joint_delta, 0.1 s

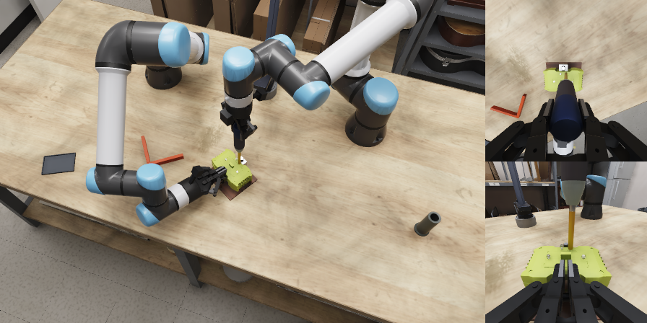R joints 14 45 80 53 47 12, 454 -12 85, -84 49 -22, 50 87 0, 3. L joints 34 0 102 102 90 4, 390 37 268, 0 -1 -100, 50 87 -1, 35. Camera 1011 281 1221, -47 -18 -86, -34 94 -1

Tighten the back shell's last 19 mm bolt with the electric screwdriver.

R500503501504501500502 L501502503501501500490
